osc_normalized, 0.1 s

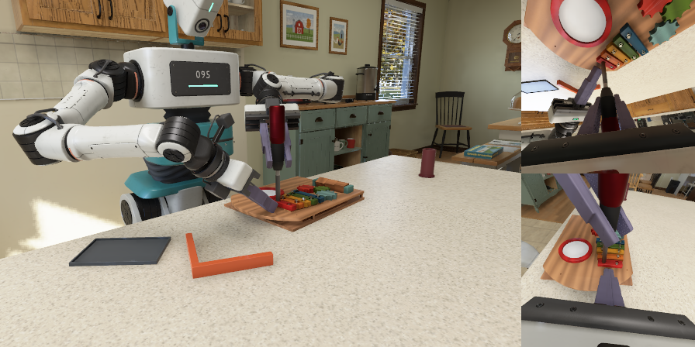R 526 -85 40, 2 77 -64, 100 -2 1, 0. L 526 -58 135, 66 -48 -58, 59 81 0, 29. Base. Camera 1026 -543 283, -73 63 -25, 66 75 -2

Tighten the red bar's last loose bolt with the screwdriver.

[0.000, 0.000, 0.000, 0.000, 0.000, 0.000, 0.93, 0.000, 0.000, 0.019, 0.000, 0.000, 0.000, 1.00, 0.000, 0.000, 0.000]
